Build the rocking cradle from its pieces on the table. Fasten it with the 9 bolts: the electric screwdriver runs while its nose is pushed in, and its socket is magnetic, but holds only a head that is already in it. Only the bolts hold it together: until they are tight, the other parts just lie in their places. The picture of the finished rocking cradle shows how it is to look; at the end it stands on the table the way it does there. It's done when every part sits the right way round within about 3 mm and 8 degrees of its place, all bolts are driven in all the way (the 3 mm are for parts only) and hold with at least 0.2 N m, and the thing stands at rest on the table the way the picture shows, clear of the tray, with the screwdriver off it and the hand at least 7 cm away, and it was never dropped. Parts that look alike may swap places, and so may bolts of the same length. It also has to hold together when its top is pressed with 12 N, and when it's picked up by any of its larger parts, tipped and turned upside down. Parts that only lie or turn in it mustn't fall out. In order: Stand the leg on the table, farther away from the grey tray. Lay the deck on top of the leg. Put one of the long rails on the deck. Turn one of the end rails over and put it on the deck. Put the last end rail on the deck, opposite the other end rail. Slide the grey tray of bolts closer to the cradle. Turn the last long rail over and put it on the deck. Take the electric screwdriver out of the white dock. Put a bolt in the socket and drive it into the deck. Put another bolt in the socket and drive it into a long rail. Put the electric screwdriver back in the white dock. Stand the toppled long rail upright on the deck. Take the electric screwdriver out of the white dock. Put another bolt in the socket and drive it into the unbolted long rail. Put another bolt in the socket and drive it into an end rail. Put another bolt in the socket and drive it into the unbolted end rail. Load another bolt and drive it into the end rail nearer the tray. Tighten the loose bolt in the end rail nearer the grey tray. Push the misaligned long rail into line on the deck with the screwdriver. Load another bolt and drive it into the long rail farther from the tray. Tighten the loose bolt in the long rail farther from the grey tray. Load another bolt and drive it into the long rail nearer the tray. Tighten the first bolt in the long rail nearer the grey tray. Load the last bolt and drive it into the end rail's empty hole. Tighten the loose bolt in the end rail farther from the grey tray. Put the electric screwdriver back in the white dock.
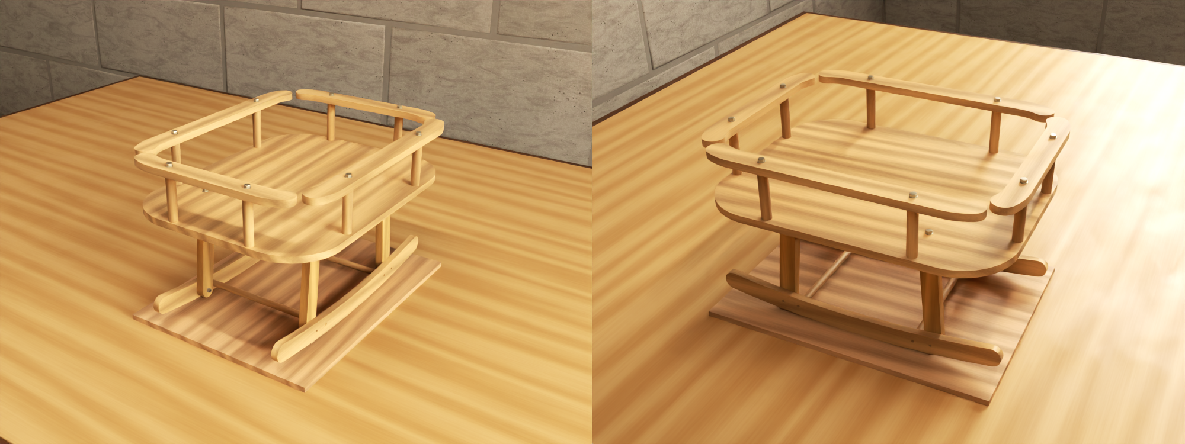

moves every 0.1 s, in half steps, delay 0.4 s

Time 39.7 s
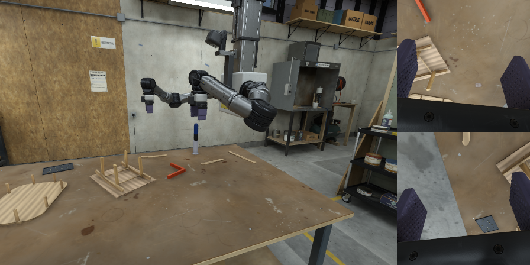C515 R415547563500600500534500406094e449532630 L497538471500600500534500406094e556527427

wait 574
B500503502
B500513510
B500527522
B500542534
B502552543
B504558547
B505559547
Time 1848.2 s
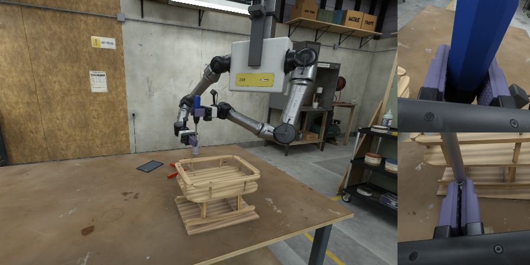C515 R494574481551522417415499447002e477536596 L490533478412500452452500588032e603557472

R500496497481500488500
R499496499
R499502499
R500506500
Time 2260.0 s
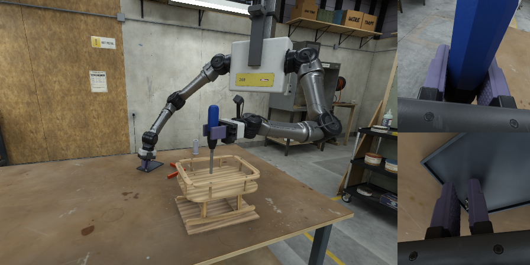C515 R417625512482597487579522557013e459529572 L503535389415502447447500585032e622539431

R499498499500500500497
hold
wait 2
R500500500500500500508
hold
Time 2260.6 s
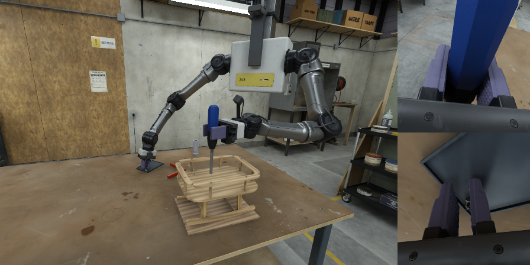C515 R417624512482598487579522557016e459529572 L503535389415502447447500585032e622539431

hold
hold
R499500499500500500497
hold
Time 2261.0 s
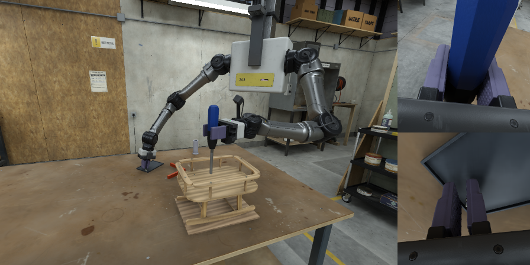C515 R417624512482598487579522557010e459528572 L503535389415502447447500585032e622539431

hold
R500500500
hold
hold
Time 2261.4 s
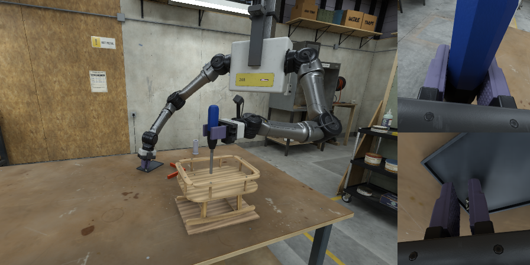C515 R417624512482598487579522557014e459529572 L503535389415502447447500585032e622539431

hold
hold
R499504499
R499510499
R499510499
R500508500
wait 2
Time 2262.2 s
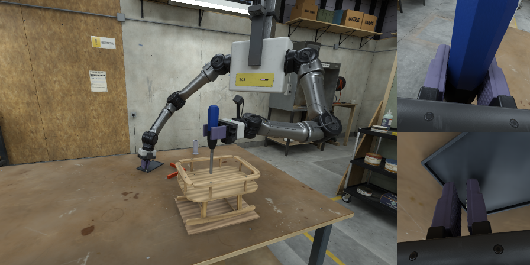C515 R417625512482598487579522557011e459529572 L503535389415502447447500585032e622539431

R500502500500500500497
hold
hold
hold
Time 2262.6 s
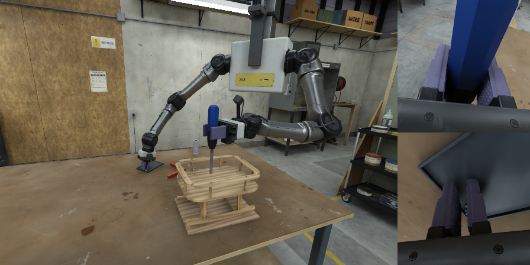C515 R417626512482598487579522558011e459530570 L503535389415502447447500585032e622539431

R497500497
hold
R499500499499500501497
hold
hold
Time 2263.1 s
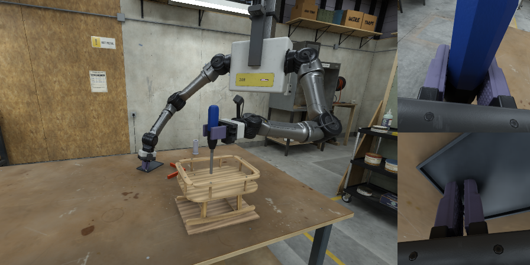C515 R417627512482598487579522558007e459530570 L503535389415502447447500585032e622539431

R500500500500500500508
hold
hold
hold
hold
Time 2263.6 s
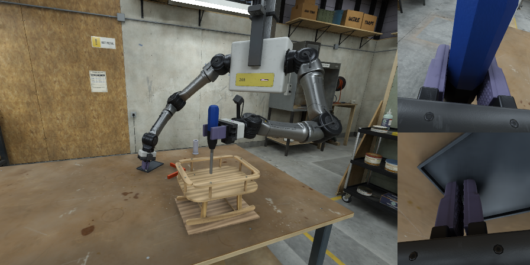C515 R417627512482597487579523557006e460530571 L503535389415502447447500585032e622539431

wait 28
R499500501500502500500
R498498510500506500500
R496496520500512500500
R496498528500514500500
R494500532500516500500e495488518
R495498529500516500500
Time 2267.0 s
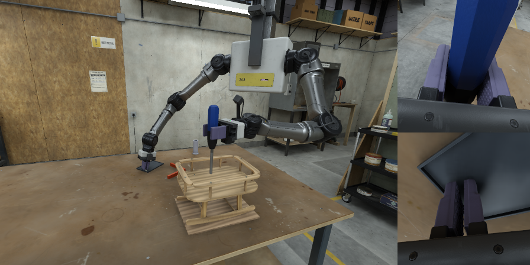C515 R417626512482597487579523557006e460530571 L503535389415502447447500585032e622539431

R495498527500516500500
R497500527500514500500
R500502524500514500500
R499502520500512500500
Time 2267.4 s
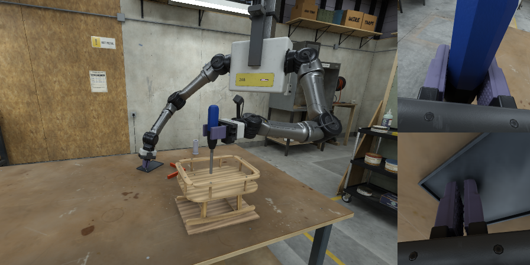C515 R416626517480597489584523549006e459528574 L503535389415502447447500585032e622539431

R497502514500510500514
R498502507500506500508
hold
hold
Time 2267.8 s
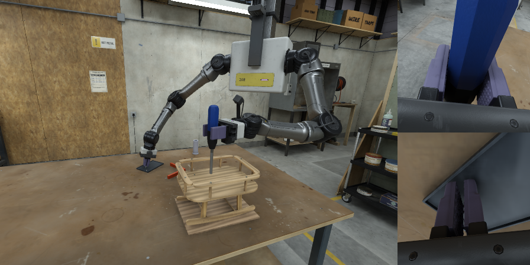C515 R416626523479597491589523539006e459527578 L503535389415502447447500585032e622539431

hold
R503502500500500500497
R499500499500500500500
hold
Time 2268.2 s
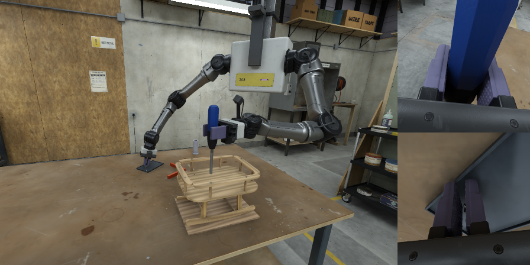C515 R415626525479597492591523535013e459527579 L503535389415502447447500585032e622539431

R500498500500500500505
R500484500
R500474497500504497500
R499478490499512490500
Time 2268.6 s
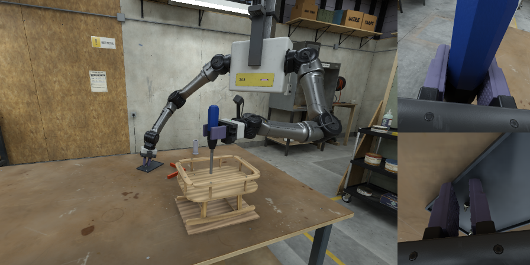C515 R415626525479597492591523535017e459527579 L503535389415502447447500585032e622539431

R501490480498520486500
R504496478498524483500
R505494476498526480500
R502492479499526482500
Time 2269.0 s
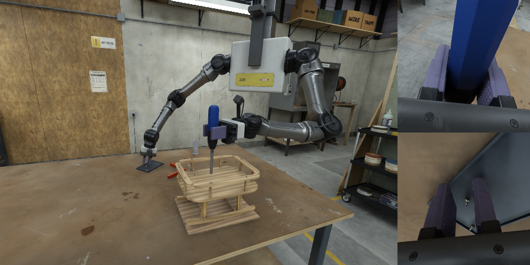C515 R416623525479598492592522534022e458525580 L504535389415502447447500585032e622539431

R504494480498524483500
R504498483498520486500
R502500490499514490500
R500500494
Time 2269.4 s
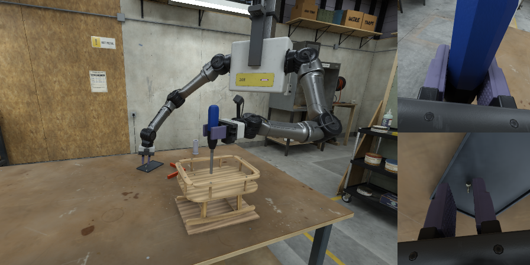C515 R416622521489599493597512520022e458526576 L504535389415502447447500585032e622539431

hold
hold
hold
hold
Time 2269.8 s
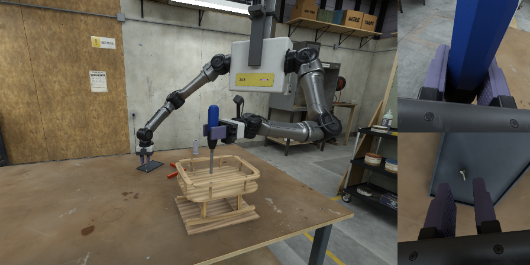C515 R417621517500600493600500503022e458527573 L503535389415502447447500585032e622539431

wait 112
R500504497500500500497
R500514494500500500508
R502522490
R500520489
R500518492500500500497
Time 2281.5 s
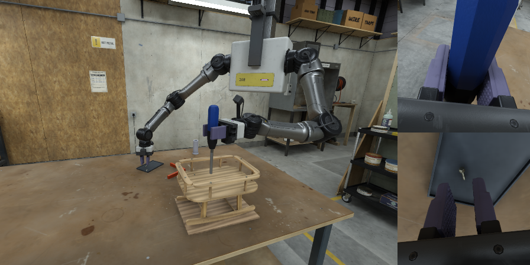C515 R417621517500600493600500502022e458527572 L503535389415502447447500585032e622539431

R497516497
R499512499
R499506499501500501508
hold
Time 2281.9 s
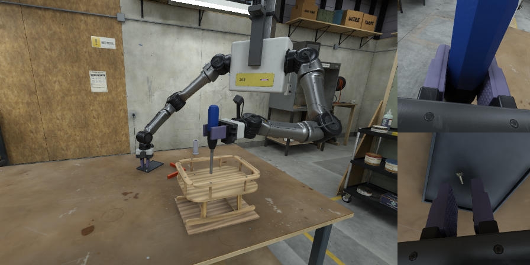C515 R417625515501600493600500502020e459530568 L504535389415502447447500585032e622539431

R500502500499500501497
hold
hold
hold
